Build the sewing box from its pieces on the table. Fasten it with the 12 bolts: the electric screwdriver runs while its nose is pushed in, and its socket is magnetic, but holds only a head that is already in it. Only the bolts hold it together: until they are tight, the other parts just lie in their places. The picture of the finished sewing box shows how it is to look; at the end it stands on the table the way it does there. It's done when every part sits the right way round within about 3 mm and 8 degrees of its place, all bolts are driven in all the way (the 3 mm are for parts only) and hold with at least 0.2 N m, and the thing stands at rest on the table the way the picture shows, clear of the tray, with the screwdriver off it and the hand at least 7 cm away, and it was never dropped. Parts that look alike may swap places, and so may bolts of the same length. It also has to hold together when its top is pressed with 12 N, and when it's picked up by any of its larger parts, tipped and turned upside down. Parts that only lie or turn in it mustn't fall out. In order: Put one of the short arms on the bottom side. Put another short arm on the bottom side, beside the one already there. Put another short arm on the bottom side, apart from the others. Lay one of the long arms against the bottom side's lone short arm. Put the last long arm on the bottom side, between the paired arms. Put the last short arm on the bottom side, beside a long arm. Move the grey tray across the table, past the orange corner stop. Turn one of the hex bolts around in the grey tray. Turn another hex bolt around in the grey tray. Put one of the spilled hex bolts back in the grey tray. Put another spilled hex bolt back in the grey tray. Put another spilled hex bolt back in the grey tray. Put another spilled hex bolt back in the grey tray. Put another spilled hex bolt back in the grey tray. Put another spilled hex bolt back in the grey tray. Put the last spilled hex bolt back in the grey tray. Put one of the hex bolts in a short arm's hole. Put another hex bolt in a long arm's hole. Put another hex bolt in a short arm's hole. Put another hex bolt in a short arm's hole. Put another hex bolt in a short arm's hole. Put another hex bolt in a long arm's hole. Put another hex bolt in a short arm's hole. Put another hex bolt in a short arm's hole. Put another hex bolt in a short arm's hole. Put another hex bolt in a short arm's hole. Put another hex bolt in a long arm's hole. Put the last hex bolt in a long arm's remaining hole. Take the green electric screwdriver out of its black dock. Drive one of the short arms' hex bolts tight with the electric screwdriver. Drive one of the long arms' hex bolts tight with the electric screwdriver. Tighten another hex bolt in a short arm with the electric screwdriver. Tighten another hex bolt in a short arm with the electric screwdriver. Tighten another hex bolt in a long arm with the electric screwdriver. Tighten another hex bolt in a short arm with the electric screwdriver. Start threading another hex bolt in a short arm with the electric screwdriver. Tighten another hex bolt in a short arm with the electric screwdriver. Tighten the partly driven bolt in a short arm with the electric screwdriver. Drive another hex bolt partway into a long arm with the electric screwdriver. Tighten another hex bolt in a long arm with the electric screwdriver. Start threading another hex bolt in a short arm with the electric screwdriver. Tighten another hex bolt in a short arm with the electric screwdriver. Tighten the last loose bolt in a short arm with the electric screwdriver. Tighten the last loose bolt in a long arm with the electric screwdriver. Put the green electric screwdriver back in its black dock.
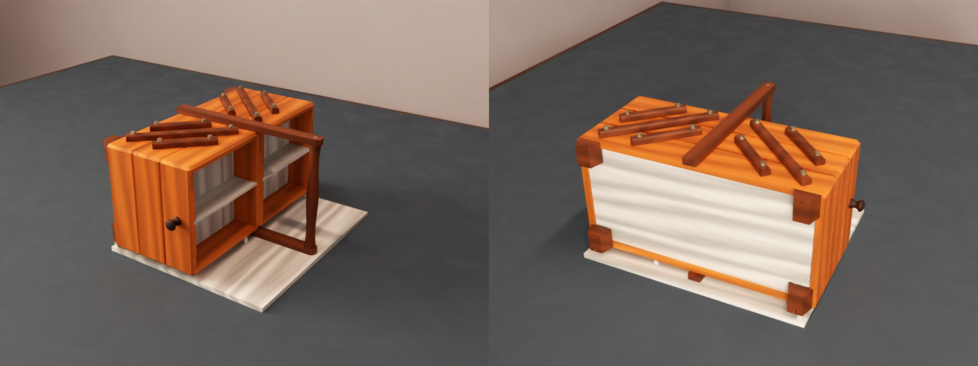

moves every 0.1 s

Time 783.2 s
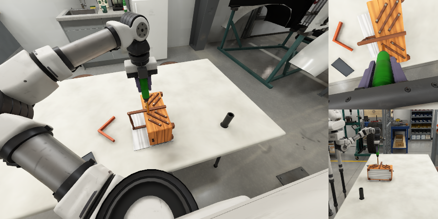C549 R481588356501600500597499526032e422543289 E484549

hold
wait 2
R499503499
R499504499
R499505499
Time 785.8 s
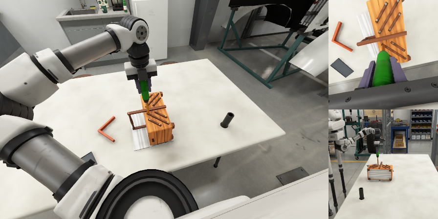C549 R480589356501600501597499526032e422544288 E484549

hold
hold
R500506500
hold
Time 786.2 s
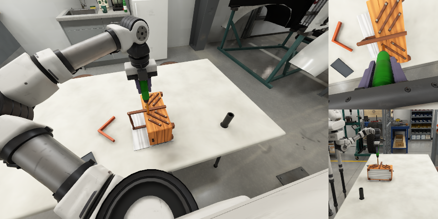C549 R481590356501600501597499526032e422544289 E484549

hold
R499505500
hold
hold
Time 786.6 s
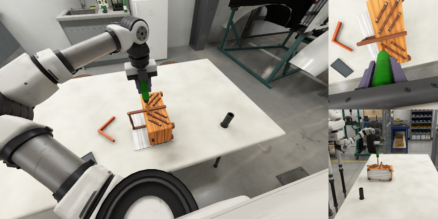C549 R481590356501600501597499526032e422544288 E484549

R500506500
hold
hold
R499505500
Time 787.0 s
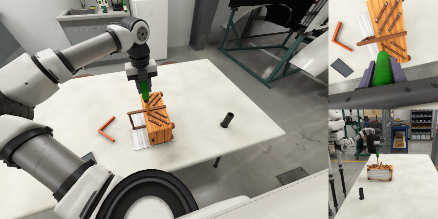C549 R481590356501600501597499526032e422544289 E484549

hold
hold
R499506500
hold
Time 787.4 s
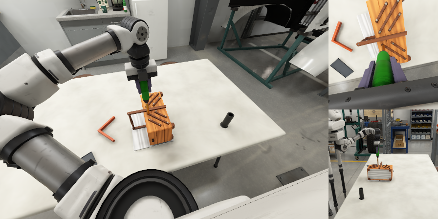C549 R481590356501600501596499526032e422544289 E484549

hold
hold
hold
hold
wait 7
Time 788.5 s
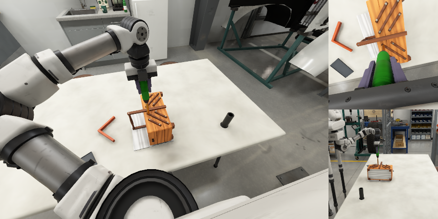C549 R481590356501600501597499526032e422544289 E484549

Re511464487
hold
R500503499e505486495
R500501499e498506503
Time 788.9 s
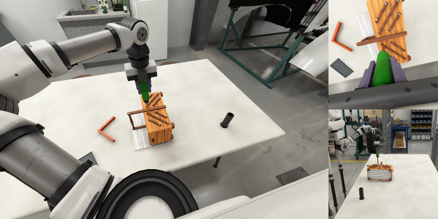C549 R480590356501600501597499526032e424536285 E484549

R499495499e497511505
R499490499e496514507
R500488499e497513507
R501487500e499507507
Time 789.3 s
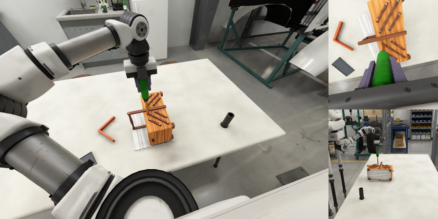C549 R480587356501600500597500526032e423540287 E484549

R504491500
R509495501
R515497501
R519497501
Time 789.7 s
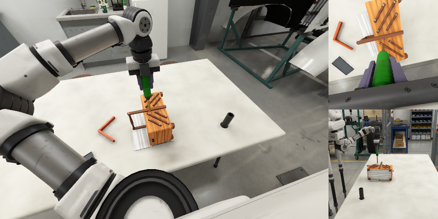C549 R484585356500600500597500526032e424541290 E484549

R519498500
R516500500
R511501500
R506502500
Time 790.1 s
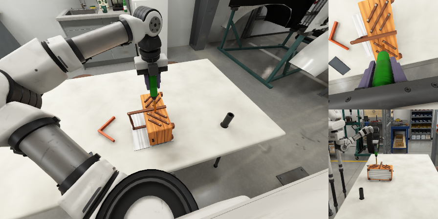C549 R490585356500600500597500526032e427539293 E484549

R503501500
hold
hold
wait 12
R500499501
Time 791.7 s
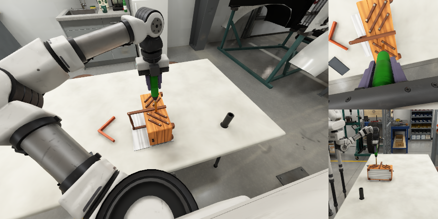C549 R491585356500600500597500526032e427539294 E484549

R499501504
R499502506
R499502507
R500501506
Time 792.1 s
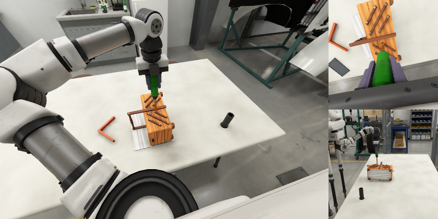C549 R491586359500600500597500526032e428540295 E484549

R500502504
R500502501
R499502500
R499502499
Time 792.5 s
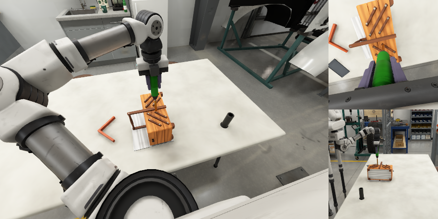C549 R491587360500600500597500526032e428540296 E484549

R499501498
R499502498
hold
R500503500
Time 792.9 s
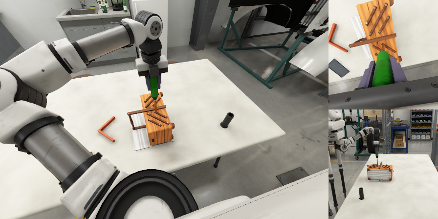C549 R491588359501600500597499526032e427541295 E484549

R499504500
hold
hold
hold
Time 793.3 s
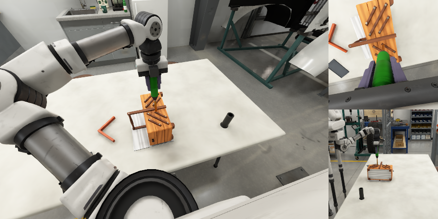C549 R490588359501600500597499526032e427541295 E484549

hold
hold
hold
R499503500
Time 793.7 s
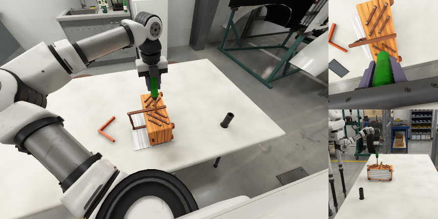C549 R490588359501600500597499526032e427541295 E484549

hold
R498504500
R498504500
R498505500
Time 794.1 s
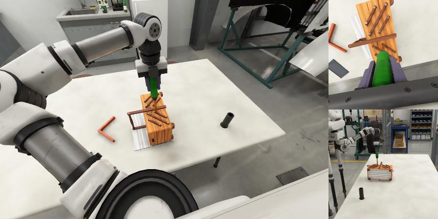C549 R490589359502600500597498526032e427541295 E484549

hold
R499504500
R499504500
R499505500
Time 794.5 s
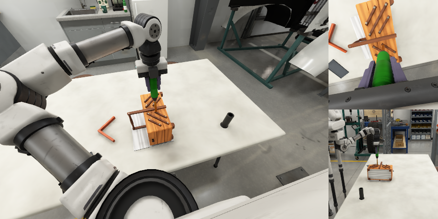C549 R490589359502600500597498526032e427542295 E484549

R499505500
hold
R499505500
hold
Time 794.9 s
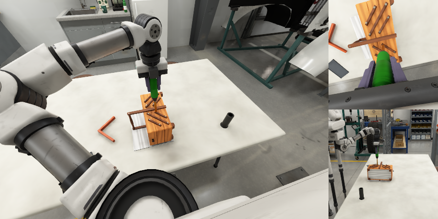C549 R490589359501600500597499526032e427542295 E484549

R498505500
hold
R499506500
hold
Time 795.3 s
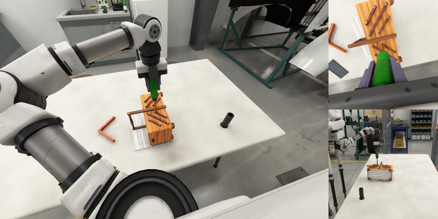C549 R490589359502600500597498526032e427542295 E484549

hold
hold
hold
hold
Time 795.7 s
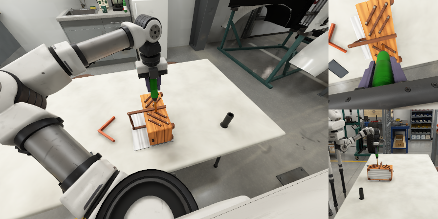C549 R490590359501600500597499526032e427542295 E484549

hold
hold
hold
R499506500
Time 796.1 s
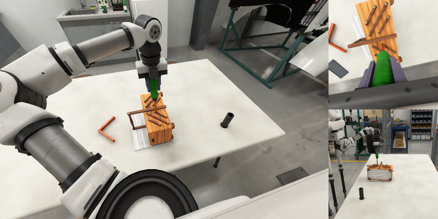C549 R490590359501600500597499526032e427542295 E484549

hold
hold
hold
hold
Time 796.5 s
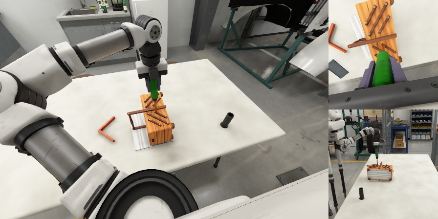C549 R490590359501600500597499526032e427542295 E484549

hold
hold
hold
hold
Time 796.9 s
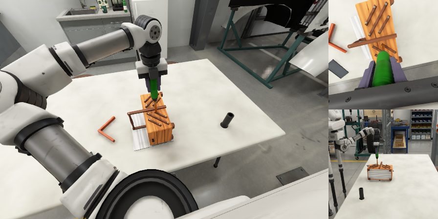C549 R490590359501600500597499526032e427542295 E484549

R499506500
hold
hold
hold
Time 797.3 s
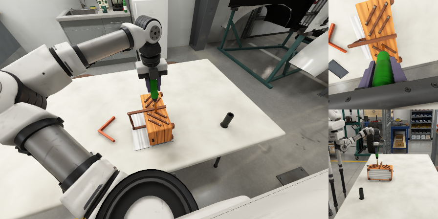C549 R490590359501600500597499526032e427542295 E484549

hold
hold
hold
hold
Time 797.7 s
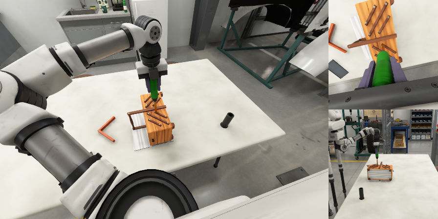C549 R490590359501600500597499526032e427542295 E484549

hold
R498506500
hold
hold
